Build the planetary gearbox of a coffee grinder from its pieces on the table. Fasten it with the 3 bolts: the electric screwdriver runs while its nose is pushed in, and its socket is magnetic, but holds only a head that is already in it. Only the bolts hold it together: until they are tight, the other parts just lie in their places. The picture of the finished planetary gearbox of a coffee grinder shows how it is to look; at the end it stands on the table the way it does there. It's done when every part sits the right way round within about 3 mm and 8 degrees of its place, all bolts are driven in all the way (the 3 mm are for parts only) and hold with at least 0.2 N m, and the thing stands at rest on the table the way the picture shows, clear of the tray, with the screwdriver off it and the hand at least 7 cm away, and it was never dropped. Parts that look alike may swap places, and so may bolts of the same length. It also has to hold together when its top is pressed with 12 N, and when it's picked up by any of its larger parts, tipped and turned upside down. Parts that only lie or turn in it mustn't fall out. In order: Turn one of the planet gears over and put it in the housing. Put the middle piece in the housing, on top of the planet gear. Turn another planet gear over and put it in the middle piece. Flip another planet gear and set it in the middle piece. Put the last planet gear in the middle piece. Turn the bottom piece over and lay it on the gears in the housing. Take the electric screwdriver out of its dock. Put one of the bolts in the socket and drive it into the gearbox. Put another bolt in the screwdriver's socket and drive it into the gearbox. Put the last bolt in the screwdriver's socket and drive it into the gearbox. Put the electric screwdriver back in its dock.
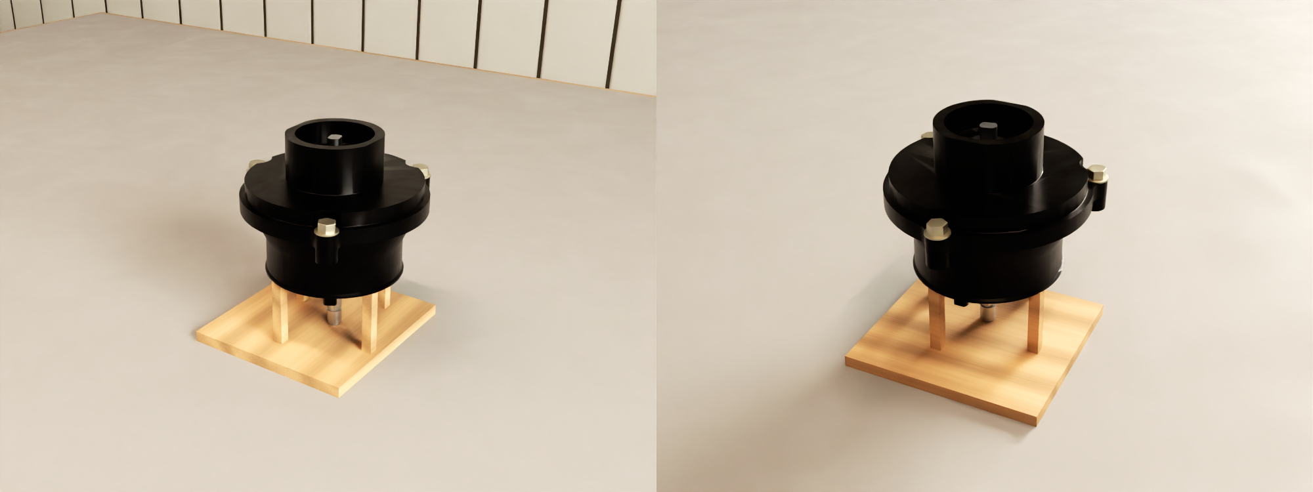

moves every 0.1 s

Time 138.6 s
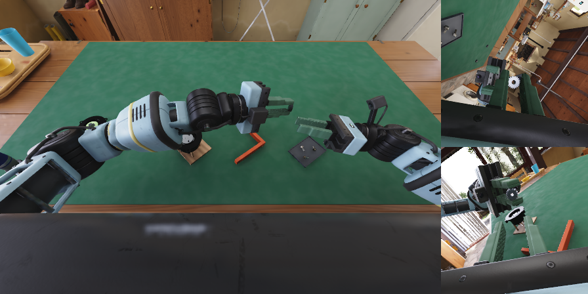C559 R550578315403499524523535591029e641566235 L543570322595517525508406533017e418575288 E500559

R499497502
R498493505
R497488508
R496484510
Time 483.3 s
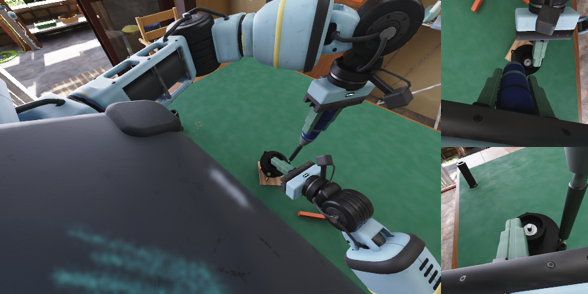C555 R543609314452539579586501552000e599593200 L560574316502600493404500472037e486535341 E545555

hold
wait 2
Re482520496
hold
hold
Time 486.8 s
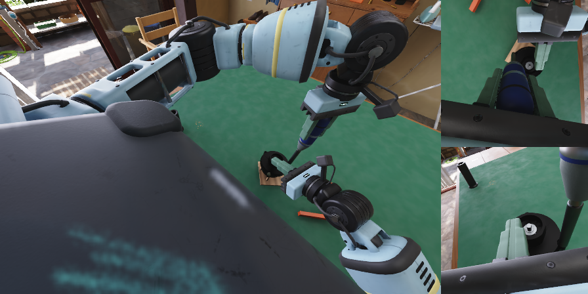C555 R543609314452539579586501552000e595597199 L560580316502600493404500472037e487539341 E545555

hold
hold
L500505502
hold
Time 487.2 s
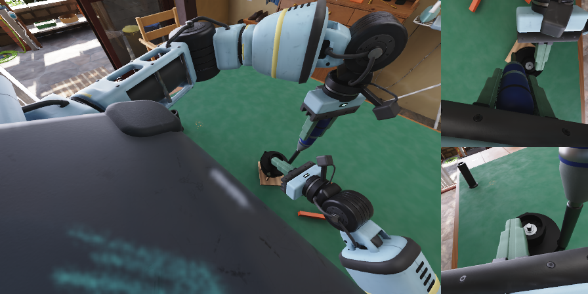C555 R543609314452539579586501552000e595598199 L560580316502600493404500472037e487539341 E545555

hold
L501506502
hold
hold
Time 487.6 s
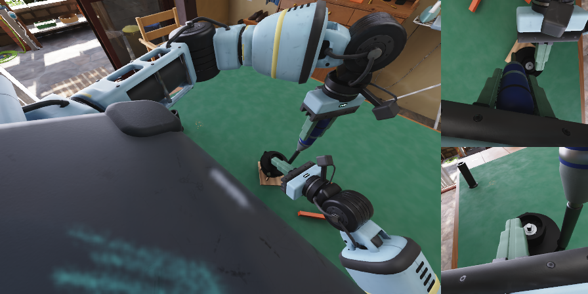C555 R543609314452539579586501552000e595597199 L560580316502600493404500472037e487539341 E545555

hold
hold
L500506502
hold
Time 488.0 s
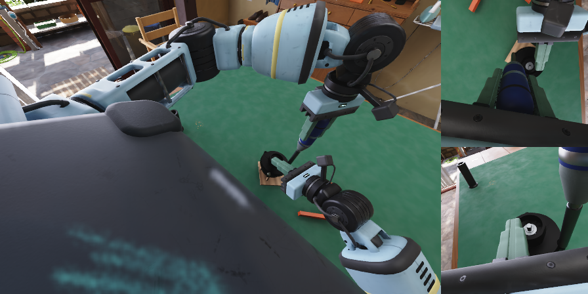C555 R543609314452539579586501552000e595597199 L560580316502600493404500472037e486539341 E545555

hold
hold
hold
L501506502
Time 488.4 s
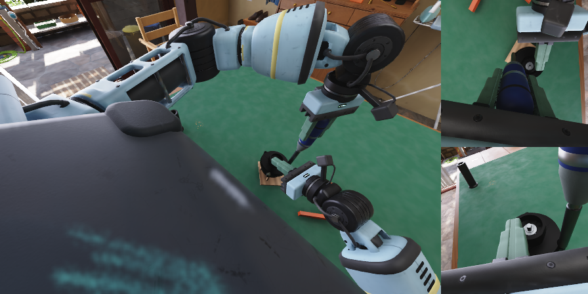C555 R543609314452539579586501552000e595598199 L560581316502600493404500472037e486539341 E545555

hold
hold
hold
hold
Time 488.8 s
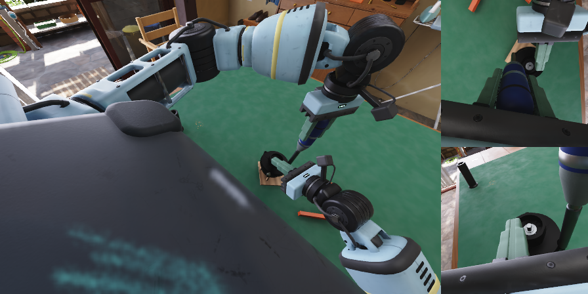C555 R543609314452539579586501552000e595597199 L560581316502600493404500472037e487539341 E545555

L500506502
hold
hold
hold
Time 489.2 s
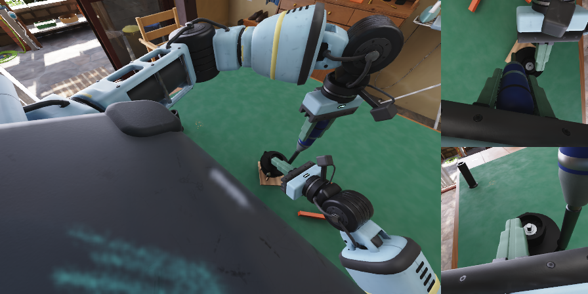C555 R543609314452539579586501552000e595597199 L560581316502600493404500472037e486539341 E545555

L501506502
hold
hold
hold
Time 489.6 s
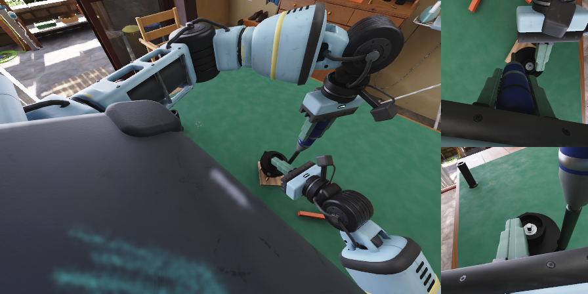C555 R543609314452539579586501552000e595597199 L560581316502600493404500472037e486539341 E545555

hold
hold
Le502520498
hold
hold
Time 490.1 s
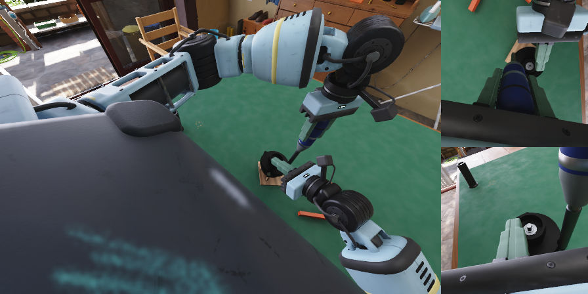C555 R543609314452539579586501552000e595597199 L560581316502600493404500472037e487544340 E545555

hold
hold
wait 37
R500511499 L501504502
R500509499 L501502502
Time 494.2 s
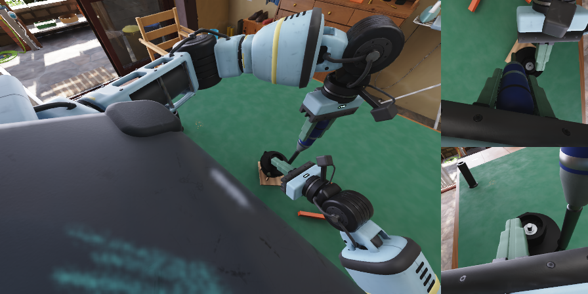C555 R543609314452539579586501552000e595598199 L560581316502600493404500472037e487544340 E545555

R501506499 L500499502
R502502498 L500495502e499494501
R504498495 L500490502e498485501
R507493491 L500483501e499480501
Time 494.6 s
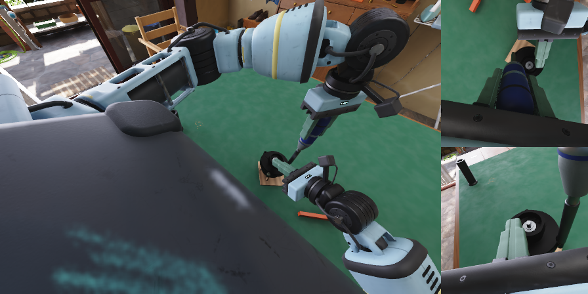C555 R544608312453541578586501552000e595597198 L560578316502600493404500472037e487541340 E545555

R510488485499500499500 L500477500
R514492479497500498500 L500481498
R519495477495499496500 L501484500e500486499
R523503474492499493500 L500491500
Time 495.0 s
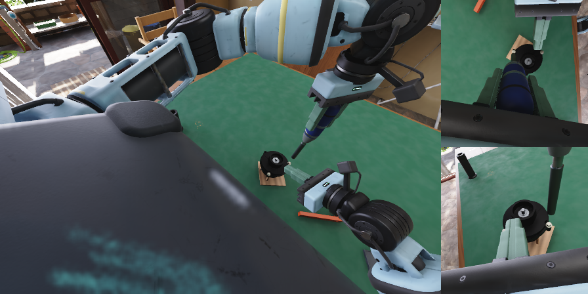C555 R551604303454548575585500552000e601593191 L560570316502600494404500472037e487534340 E545555

R526509472489499491500 L500495501e498490500
R528514470486499489500 L500498500
R530516469484499488500
R530517468484499488514
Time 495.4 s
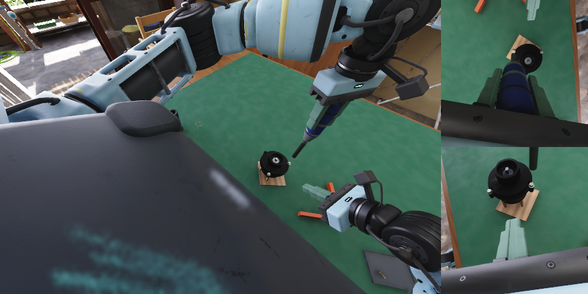C555 R564610290464569562584496554000e608584184 L560569316502600494404500472037e487531340 E545555

R531516468484499488500e513478488
R531516468484498488500
R532516467484498488500
R532517467483498489500
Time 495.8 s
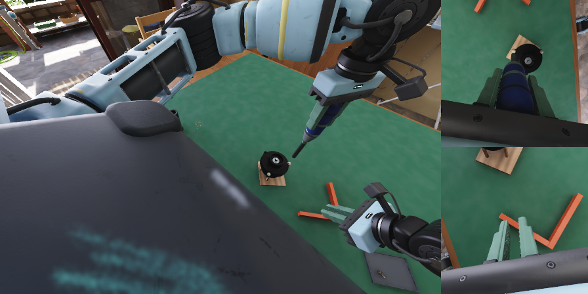C555 R578617276477588543582494557014e613576179 L560570316502600494404500472037e487532340 E545555

R531516467483498489500
R531515467484498489500
R531514467484498489500
R531514467483498489500
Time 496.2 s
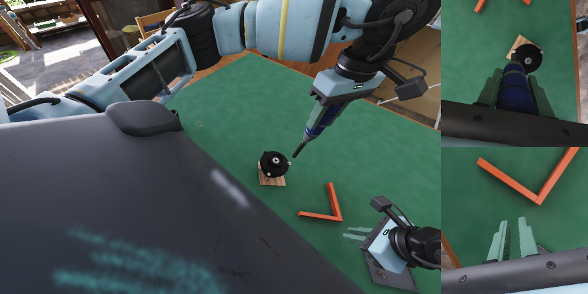C555 R592624261492598519579495561014e616571176 L560570316502600494404500472037e487532340 E545555

R533515466483498489500
R533514466483498489500
R532513465483498489500
R530512468484498490500e503493499
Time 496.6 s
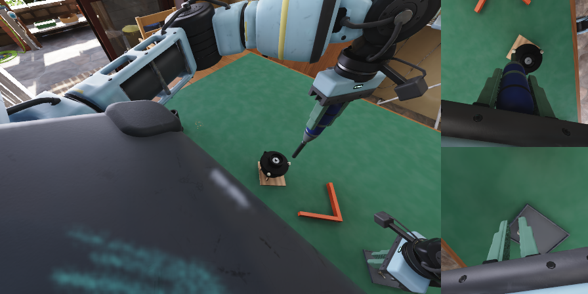C555 R607630247508600494576497565014e617568174 L560570316502600494404500472037e487532340 E545555

R526511473485498492500 L500499500
R520507479489498494500
R513504486493499496500
R507502492496500497500
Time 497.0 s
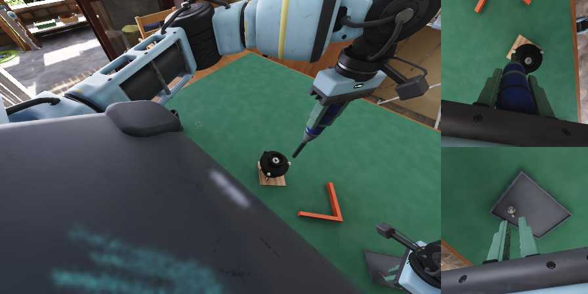C555 R615633239516597480575501566014e617566174 L560569316502600494404500472037e487531340 E545555

R502501497498500499500
hold
hold
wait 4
R500500500500500500496
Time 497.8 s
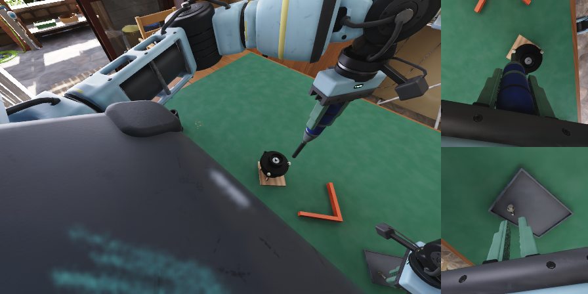C555 R615633238517596480575501566014e617566174 L560570316502600494404500472037e487531340 E545555

R500502500500498500500
R499505500500497500500
R499508500500496500500
R499509500500496500500
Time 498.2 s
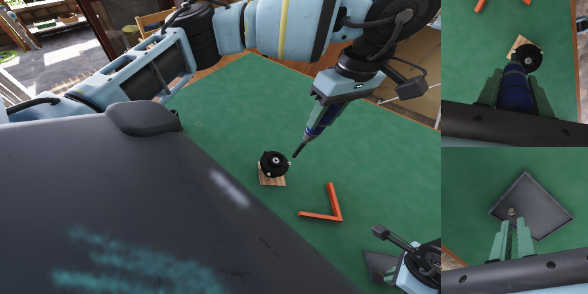C555 R615635238518596480571501570010e617567174 L560570316502600494404500472037e487531340 E545555

R499507500
R499505500500499500500
hold
hold
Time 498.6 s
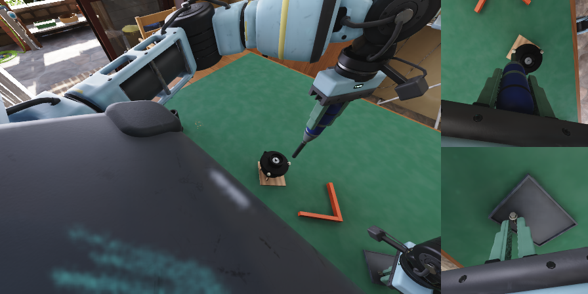C555 R614637238518596481570501571010e617568174 L560570316502600494404500472037e487531340 E545555

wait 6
R500501500
R500502500
R500503500
R500504500
